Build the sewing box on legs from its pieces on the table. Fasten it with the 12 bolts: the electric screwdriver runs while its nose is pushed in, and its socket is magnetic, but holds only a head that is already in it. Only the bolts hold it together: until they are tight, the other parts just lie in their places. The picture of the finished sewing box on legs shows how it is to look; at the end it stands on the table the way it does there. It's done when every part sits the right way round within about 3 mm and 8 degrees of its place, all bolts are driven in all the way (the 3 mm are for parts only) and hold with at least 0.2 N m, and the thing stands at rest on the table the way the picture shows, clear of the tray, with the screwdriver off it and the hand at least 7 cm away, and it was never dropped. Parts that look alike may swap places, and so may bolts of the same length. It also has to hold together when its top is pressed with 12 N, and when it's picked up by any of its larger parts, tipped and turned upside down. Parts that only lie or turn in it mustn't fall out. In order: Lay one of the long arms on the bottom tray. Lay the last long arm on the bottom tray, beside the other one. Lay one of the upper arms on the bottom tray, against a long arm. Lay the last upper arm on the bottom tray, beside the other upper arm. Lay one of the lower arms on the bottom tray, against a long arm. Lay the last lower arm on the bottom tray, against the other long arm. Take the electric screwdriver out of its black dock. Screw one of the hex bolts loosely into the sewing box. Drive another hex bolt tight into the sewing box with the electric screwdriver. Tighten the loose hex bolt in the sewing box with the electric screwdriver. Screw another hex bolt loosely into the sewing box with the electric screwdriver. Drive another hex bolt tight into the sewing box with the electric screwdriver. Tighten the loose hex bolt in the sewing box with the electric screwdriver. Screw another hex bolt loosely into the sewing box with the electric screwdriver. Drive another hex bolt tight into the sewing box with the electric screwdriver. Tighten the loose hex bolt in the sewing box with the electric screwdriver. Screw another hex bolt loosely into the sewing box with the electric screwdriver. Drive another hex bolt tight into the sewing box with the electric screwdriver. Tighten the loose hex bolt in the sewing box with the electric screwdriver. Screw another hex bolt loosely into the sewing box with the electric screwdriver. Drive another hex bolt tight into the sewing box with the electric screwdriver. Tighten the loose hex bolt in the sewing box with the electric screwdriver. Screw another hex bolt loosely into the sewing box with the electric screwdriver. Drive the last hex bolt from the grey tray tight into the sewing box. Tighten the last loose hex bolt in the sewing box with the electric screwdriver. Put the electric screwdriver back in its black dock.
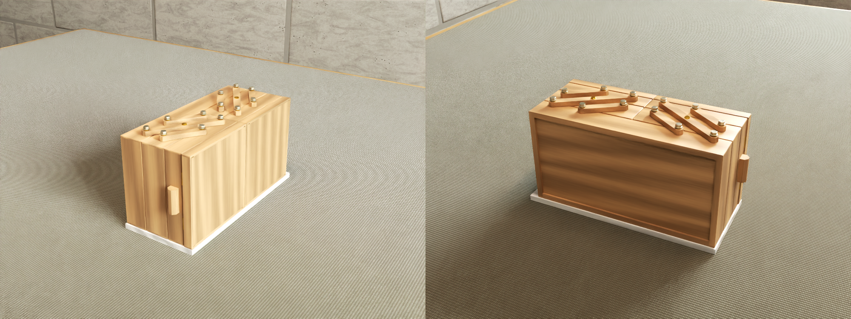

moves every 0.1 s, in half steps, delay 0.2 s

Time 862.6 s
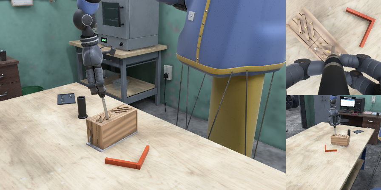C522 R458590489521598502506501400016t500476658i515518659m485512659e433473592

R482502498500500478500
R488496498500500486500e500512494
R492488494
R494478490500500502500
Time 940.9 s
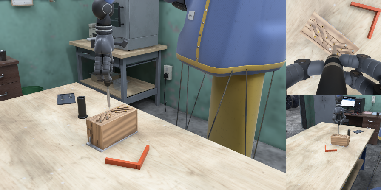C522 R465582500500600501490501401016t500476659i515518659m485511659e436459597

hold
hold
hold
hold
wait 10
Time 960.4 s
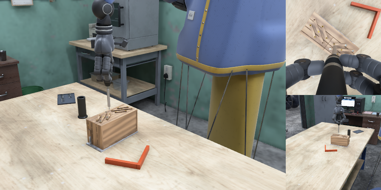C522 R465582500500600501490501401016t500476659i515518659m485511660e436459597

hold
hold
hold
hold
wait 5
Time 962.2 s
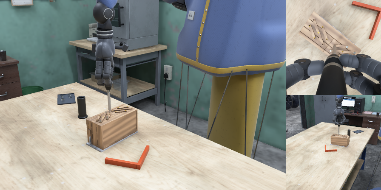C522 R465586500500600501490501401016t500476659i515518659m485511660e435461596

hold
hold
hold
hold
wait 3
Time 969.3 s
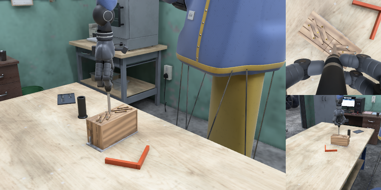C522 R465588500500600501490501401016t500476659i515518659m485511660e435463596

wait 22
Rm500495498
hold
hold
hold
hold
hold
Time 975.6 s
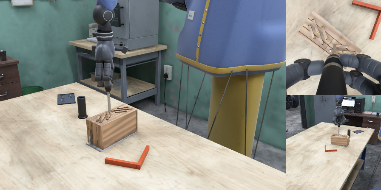C522 R465589500500600501490501401016t500476659i515518659m485511660e435463596

hold
R502500500
hold
Rm500495498
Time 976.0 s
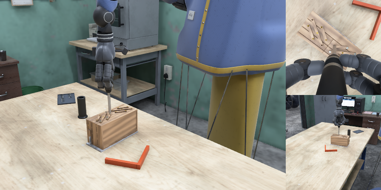C522 R465589500500600501490501401016t500476658i515518659m485511659e435463596

hold
hold
hold
hold
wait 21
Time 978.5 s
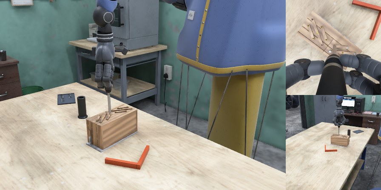C522 R465589500500600501490501401016t500476658i515518659m485511659e435463596

hold
hold
hold
hold
hold
hold
hold
Ri500486493
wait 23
R502498500
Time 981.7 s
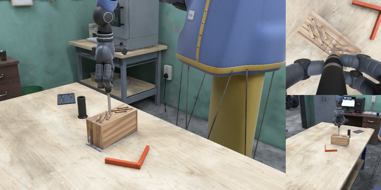C522 R465589500500600501490501401016t500476658i515518659m485511659e435463596

hold
R500498500
R498498502
R498498502
R500498502
R500498502e502498498
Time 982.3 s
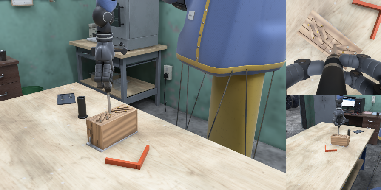C522 R464589501500600501490501401016t500476659i515518659m485511660e434464597

R502498500
R506498498
R508498496
R508498496
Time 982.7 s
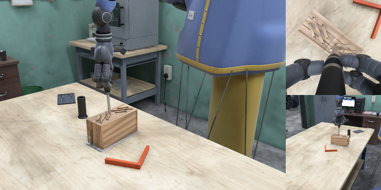C522 R464589501500600501490501401016t500476659i515518659m485511660e435463597

R506498496
hold
hold
hold
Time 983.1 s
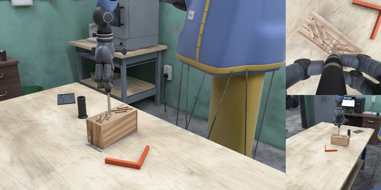C522 R465589500500600501490501401016t500476659i515518659m485511660e435463596

hold
hold
hold
hold
hold
hold
hold
hold
hold
hold
hold
hold
hold
hold
Rm500494497
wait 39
R504500500
R504502500
R504504498
R502506498
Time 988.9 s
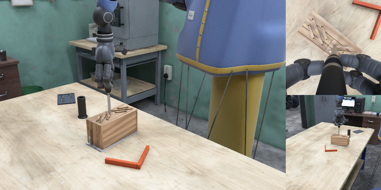C522 R465589501500600501490501401016t500476658i515518659m485511659e435463596

hold
R502504500
hold
hold
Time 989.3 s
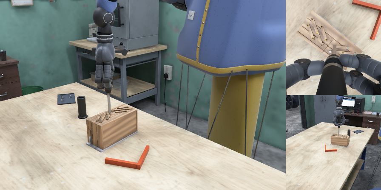C522 R465590500500600501490501401016t500476658i515518659m485511659e435463596

hold
hold
hold
R504504500
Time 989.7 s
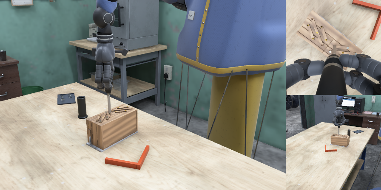C522 R465590500500600501490501401016t500476658i515518659m485511659e435464596

hold
R502504500
hold
hold
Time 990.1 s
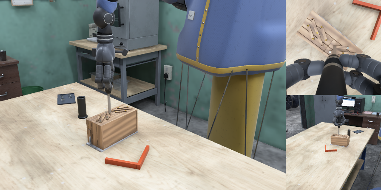C522 R465590500500600501490501401016t500476658i515518658m485511659e435464596

hold
hold
hold
R502504498
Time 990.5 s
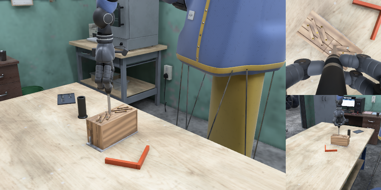C522 R465590500500600501490501401016t500476658i515518658m485511659e435464596

hold
R504504500
hold
R502504500
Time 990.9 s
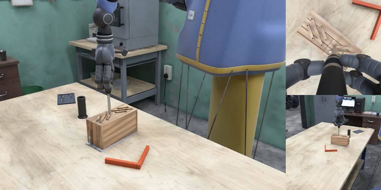C522 R465590500500600501490501401016t500476658i515518658m485511659e435464595

hold
hold
hold
hold
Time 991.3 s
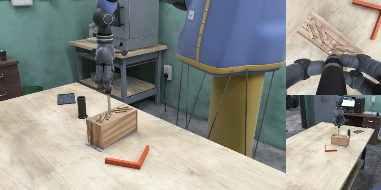C522 R465591500500600501490501401016t500476658i515518658m485511659e435464595

R504504500
hold
R502504500
hold
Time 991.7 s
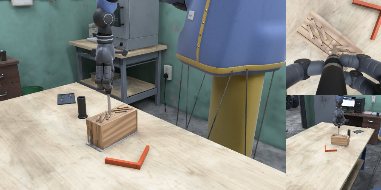C522 R465591500500600501490501401016t500476658i515518658m485511659e435464595

R502504500
hold
hold
hold
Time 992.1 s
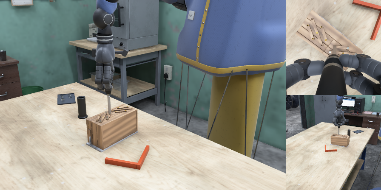C522 R465591500500600501490501401016t500476658i515518658m485511659e435464595

R502506498
hold
R504504500
hold
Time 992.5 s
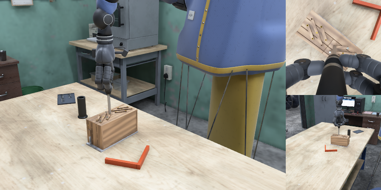C522 R465591500500600501490501401015t500476658i515518658m485511659e435464595

R502504500
hold
R502506500
hold
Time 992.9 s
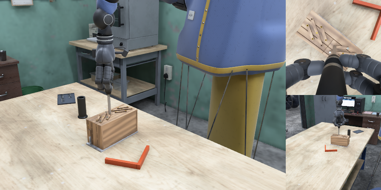C522 R465591500500600501490501401015t500476658i515518658m485511659e435464595

hold
hold
hold
hold
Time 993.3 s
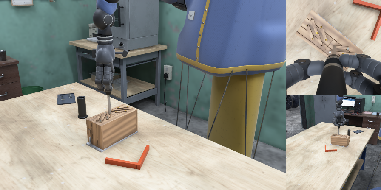C522 R465591500500600501490501401015t500476658i515518658m485511659e435465595

hold
hold
hold
hold
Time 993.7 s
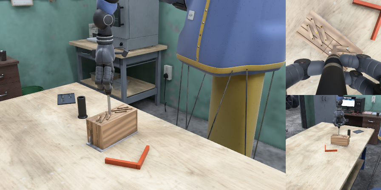C522 R465591500500600501490501401015t500476658i515518658m485511659e435465595

R502506500i500487494
hold
hold
hold
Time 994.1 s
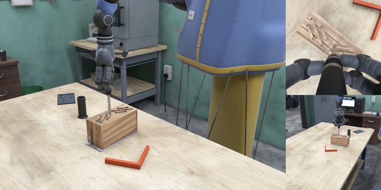C522 R465592500500600501490501401016t500476658i515518658m485511659e435465595

hold
hold
hold
hold
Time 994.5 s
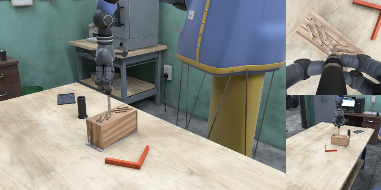C522 R465592500500600501490501401016t500476658i515518658m485511659e435465595

hold
hold
hold
hold
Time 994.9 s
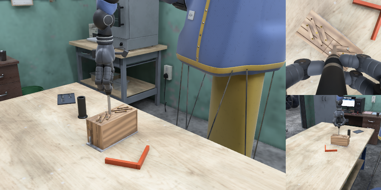C522 R465592500500600501490501401016t500476658i515518658m485511659e435465595

hold
hold
hold
hold
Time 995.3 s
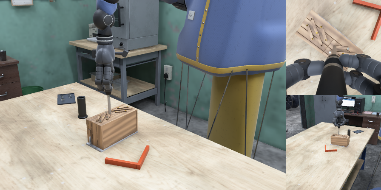C522 R465592500500600501490501401016t500476658i515518658m485511659e435465595

hold
hold
hold
hold
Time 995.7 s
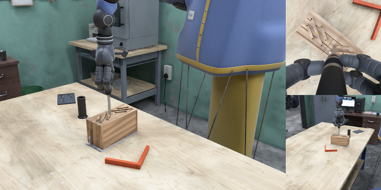C522 R465592500500600501490501401016t500476658i515518658m485511659e435465595

hold
hold
hold
hold
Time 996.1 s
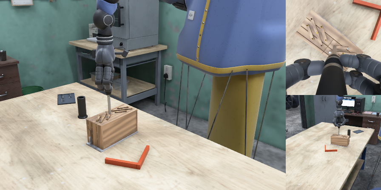C522 R465592500500600501490501401016t500476658i515518658m485511659e435465595

hold
hold
hold
hold
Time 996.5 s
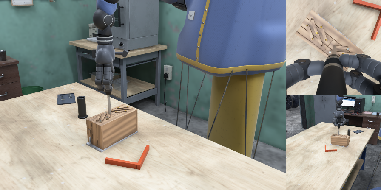C522 R465592500500600501490501401016t500476658i515518658m485511659e435465595

hold
hold
hold
hold
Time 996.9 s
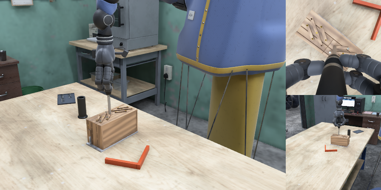C522 R465592500500600501490501401016t500476658i515518658m485511659e435465595

hold
hold
hold
hold
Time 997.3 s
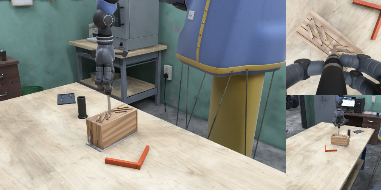C522 R465592500500600501490501401016t500476658i515518658m485511659e435465595

hold
hold
hold
hold
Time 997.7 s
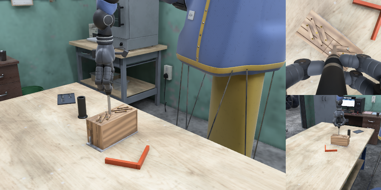C522 R465592500500600501490501401016t500476658i515518658m485511659e435465595

hold
hold
hold
hold
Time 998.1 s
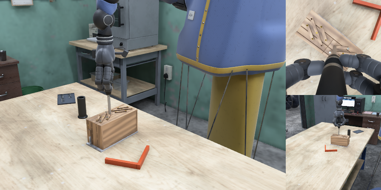C522 R465592500500600501490501401016t500476658i515518658m485511659e435465595

hold
hold
hold
hold
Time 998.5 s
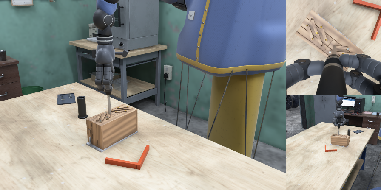C522 R465592500500600501490501401016t500476658i515518658m485511659e435465595

hold
hold
hold
hold
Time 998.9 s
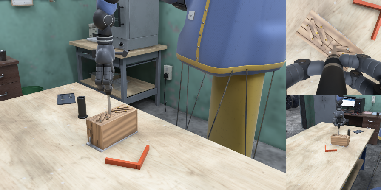C522 R465592500500600501490501401016t500476658i515518658m485511659e435465595

hold
hold
hold
hold
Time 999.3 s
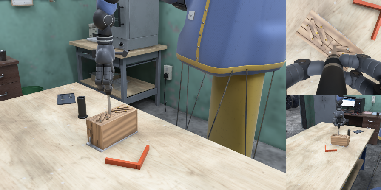C522 R465592500500600501490501401016t500476658i515518658m485511659e434465595

hold
hold
hold
hold
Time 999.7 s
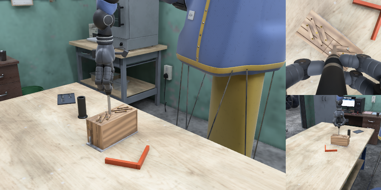C522 R465592500500600501490501401016t500476658i515518658m485511659e434465595

hold
hold
hold
hold
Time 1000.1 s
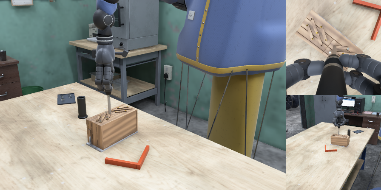C522 R465592500500600501490501401016t500476658i515518658m485511659e434465595

hold
hold
hold
hold
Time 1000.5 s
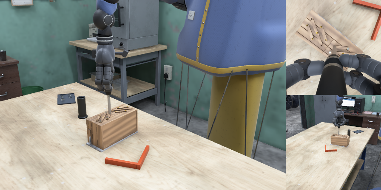C522 R465592500500600501490501401016t500476658i515518658m485511659e434465595

R502502500
R502500500
R496500500500500494500
R486502500500500486500
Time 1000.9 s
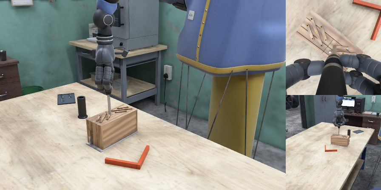C522 R465591500500600501490501401016t500476658i515518658m485511659e435465595

R476504502498500476500
R468508504498500468500e471542544
R464510503498500466500
R468510502498500470500
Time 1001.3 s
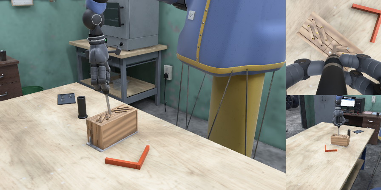C522 R459592501520598500491502400016t500476658i515518658m485511659e430470602

R478506500498500476500
R486502500498500484500
R492494496498500492500
R496482490500500500500
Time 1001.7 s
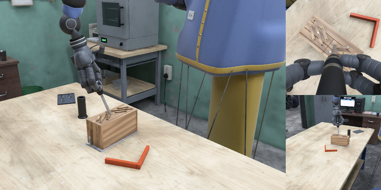C522 R455593501535594499491502400016t500476658i515518659m485511660e427477607

R496472484502500506500
R498468482502500510500
R498474486500500508500
R500486494500500504500
